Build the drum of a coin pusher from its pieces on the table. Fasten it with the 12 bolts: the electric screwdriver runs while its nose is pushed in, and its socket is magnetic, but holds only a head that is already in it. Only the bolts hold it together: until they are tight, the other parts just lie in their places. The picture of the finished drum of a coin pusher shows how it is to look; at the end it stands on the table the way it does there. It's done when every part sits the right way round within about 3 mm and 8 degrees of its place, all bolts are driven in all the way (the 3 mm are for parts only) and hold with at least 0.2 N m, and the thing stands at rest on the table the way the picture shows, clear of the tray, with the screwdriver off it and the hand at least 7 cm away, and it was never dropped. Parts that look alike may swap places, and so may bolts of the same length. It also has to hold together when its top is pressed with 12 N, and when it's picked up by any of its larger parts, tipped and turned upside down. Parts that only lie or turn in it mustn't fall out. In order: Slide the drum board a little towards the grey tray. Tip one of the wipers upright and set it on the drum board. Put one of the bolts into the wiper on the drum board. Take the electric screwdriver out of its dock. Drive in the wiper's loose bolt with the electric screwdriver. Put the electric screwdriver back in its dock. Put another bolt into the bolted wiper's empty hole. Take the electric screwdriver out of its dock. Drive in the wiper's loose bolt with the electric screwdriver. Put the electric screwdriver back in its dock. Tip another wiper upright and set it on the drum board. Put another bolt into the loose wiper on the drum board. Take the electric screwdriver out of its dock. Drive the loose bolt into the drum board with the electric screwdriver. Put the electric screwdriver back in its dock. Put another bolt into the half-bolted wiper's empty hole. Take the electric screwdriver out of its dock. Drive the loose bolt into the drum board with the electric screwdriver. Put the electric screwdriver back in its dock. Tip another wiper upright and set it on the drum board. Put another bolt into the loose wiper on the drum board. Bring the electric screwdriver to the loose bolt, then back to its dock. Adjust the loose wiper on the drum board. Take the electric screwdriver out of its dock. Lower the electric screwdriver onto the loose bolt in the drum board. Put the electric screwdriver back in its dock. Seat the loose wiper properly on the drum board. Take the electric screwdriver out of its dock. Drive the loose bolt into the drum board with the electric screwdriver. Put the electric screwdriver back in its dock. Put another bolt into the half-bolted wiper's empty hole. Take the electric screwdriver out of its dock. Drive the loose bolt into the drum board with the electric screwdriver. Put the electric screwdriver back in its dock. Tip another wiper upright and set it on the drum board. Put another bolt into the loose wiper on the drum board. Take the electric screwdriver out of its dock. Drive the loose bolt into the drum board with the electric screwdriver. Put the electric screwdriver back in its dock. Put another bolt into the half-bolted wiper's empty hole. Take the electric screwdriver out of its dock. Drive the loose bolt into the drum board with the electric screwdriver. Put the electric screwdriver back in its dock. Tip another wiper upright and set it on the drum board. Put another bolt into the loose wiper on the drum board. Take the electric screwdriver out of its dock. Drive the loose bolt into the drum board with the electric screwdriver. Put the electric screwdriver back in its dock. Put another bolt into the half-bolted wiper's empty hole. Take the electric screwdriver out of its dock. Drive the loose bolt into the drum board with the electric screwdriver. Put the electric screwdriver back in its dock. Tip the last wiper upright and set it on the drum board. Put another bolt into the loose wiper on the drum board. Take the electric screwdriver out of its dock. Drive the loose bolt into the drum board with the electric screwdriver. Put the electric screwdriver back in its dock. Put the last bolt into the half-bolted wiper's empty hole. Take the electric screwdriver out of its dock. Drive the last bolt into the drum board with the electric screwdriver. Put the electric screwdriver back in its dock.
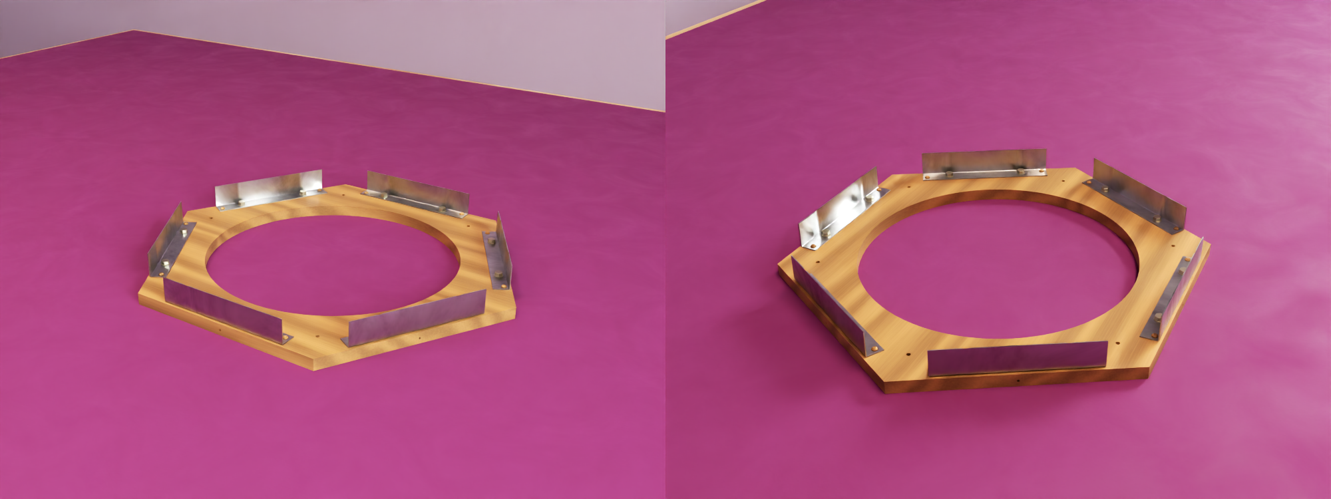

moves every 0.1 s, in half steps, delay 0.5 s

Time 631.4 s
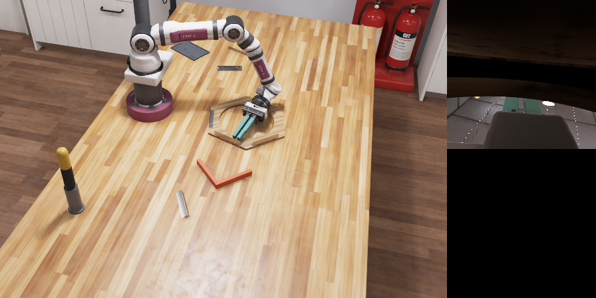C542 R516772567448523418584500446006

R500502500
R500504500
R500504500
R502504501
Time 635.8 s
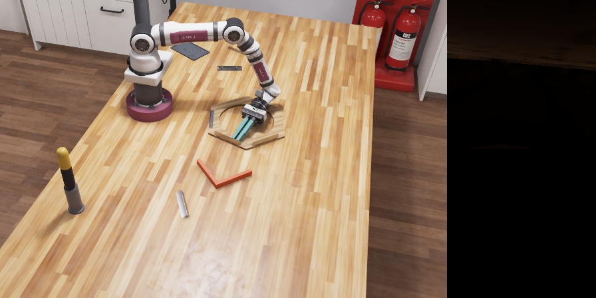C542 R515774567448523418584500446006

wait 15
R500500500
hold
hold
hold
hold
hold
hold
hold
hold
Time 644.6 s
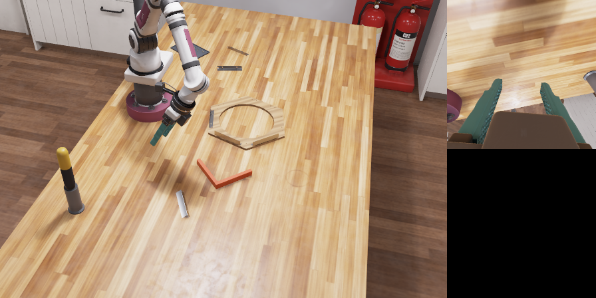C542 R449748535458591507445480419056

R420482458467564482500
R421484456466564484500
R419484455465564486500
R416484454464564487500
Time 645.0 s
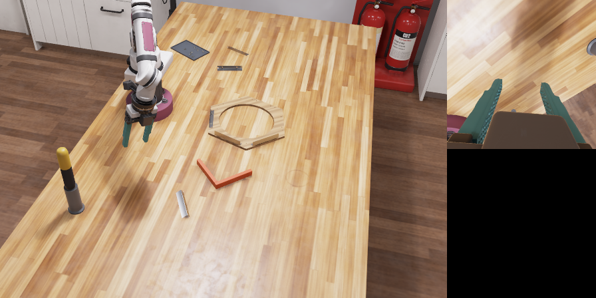C542 R433744527480598503412484455056

R414484448469552492500
R415488442478538496500
R431504430487522498500
R452522420
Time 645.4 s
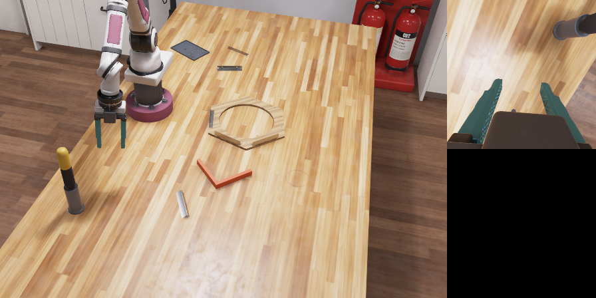C542 R416741519491599486400492502056

R469526421
R478516434
R486508454
R490506469
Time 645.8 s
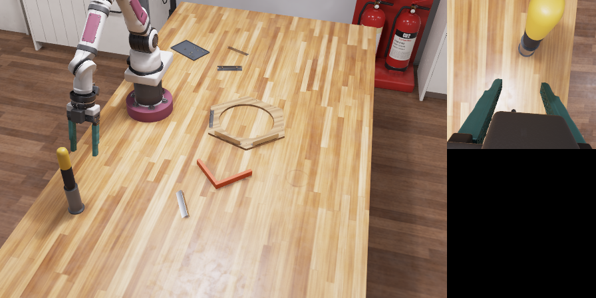C542 R400740508491596473405499531056

R495504482
R498500490
R500500496
R499500497500500500460
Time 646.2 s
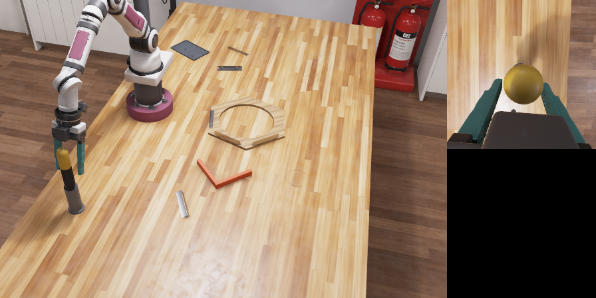C542 R395743494490596473405499532056

R498502499500500500460
R500500500500500500460
R500500500500500500464
hold
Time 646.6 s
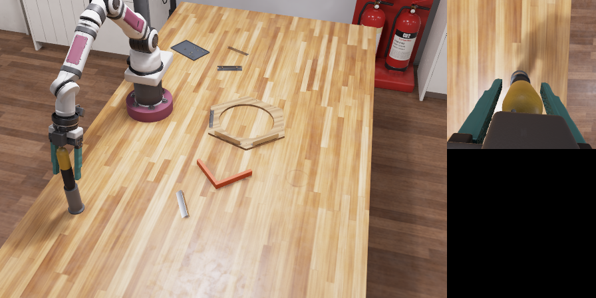C542 R395744492490596473405499531056

hold
hold
hold
hold
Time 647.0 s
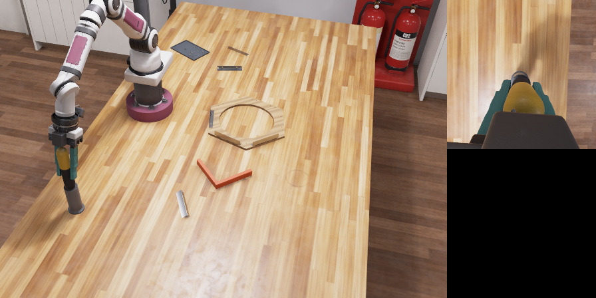C542 R395744492490596473405499531031

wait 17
R500494500
R500478500
R500458500
R500434500
R500420500
R500426500
R500438500
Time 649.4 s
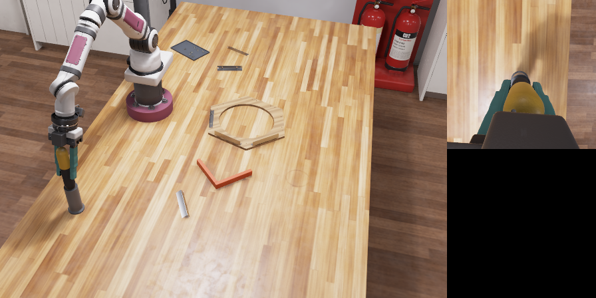C542 R394743492490596473405499531031

R500450500
R504460502
R514476509
R527490517
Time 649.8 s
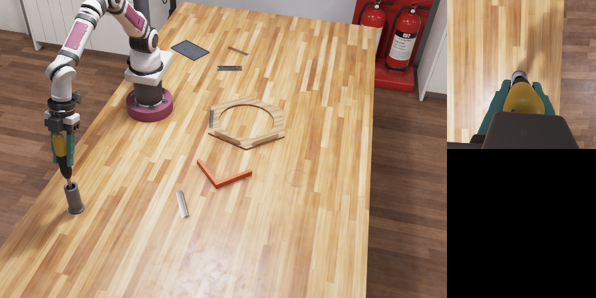C542 R394729492490596473405499532031

R543498527501500498500
R556500535504502497500
R572502545505504494500
R583504553508506493500
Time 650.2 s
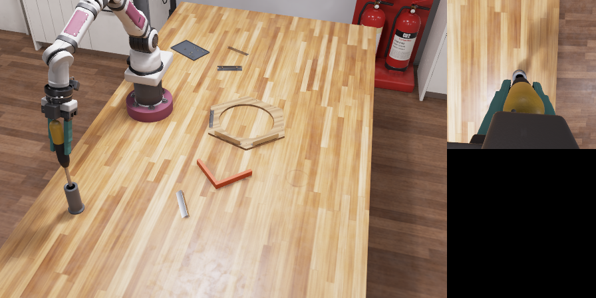C542 R395721492490596473405499532031

R591508556510508494500
R593510555509508495500
R593510555509506495500
R593510557508506497500
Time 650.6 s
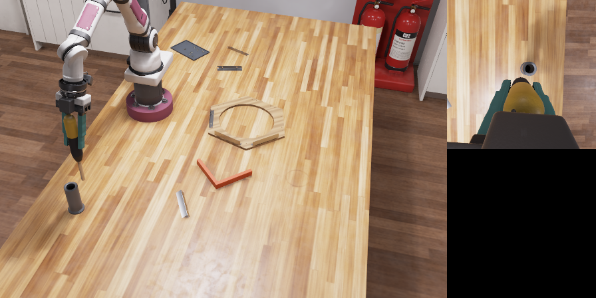C542 R407721500491596474406500533031

R594510558508508497500
R594510558505508498500
R593510560505506498500
R593510560504506500500
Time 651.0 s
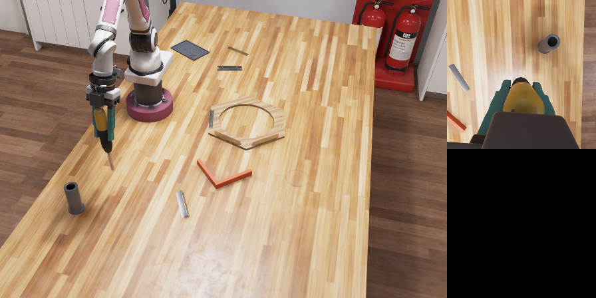C542 R425723511492597479407501538031

R593510560504506502500
R591510561504506502500
R591510561502506501500
R592510559500506500500
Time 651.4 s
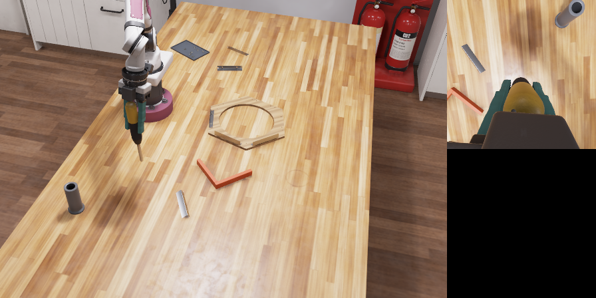C542 R444725522491598482409500542031

R591510561499506502500
R589510560499506502500
R588510562497506501500
R589512564496506500500
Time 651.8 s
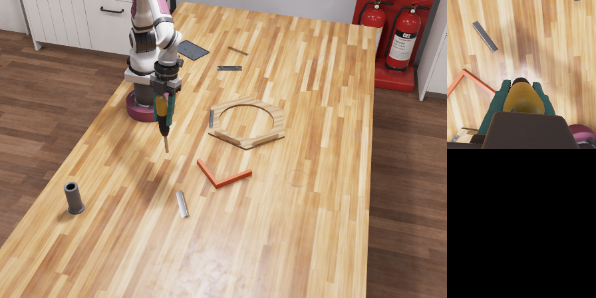C542 R463727535488598484412497547031

R588512566496504500500
R588512566496504500500
R588512566494504499500
R585514564495504497500
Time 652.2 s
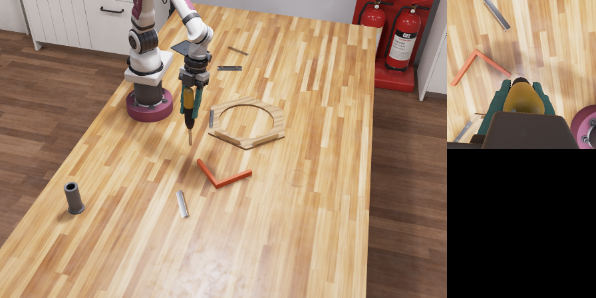C542 R481730547485597482414496550031

R575514556496502498500
R559516543
R536520526
R516520512
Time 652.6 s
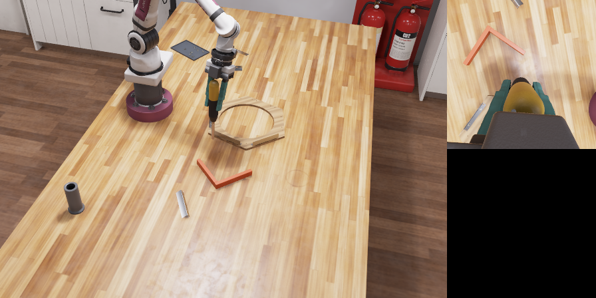C542 R497732558483596478415498553031

R505512503
hold
hold
hold
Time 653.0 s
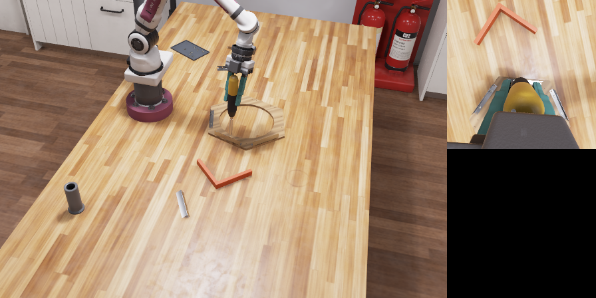C542 R511736569483595475416499554031

hold
hold
hold
hold
hold
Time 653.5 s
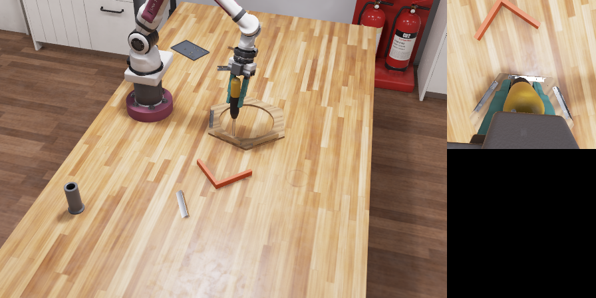C542 R512738569484596475416500554031

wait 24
R504502497
R509512491
R511520485
R508518488
hold
hold
hold
hold
R501498498
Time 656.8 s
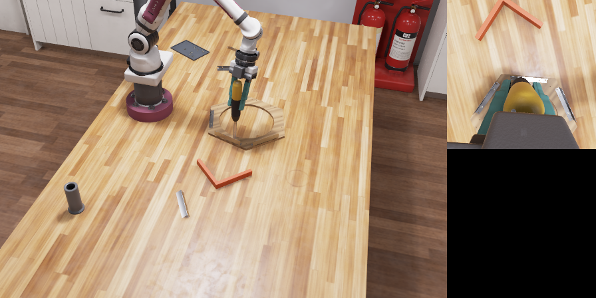C542 R514740568484596476416499554031

hold
hold
hold
hold
hold
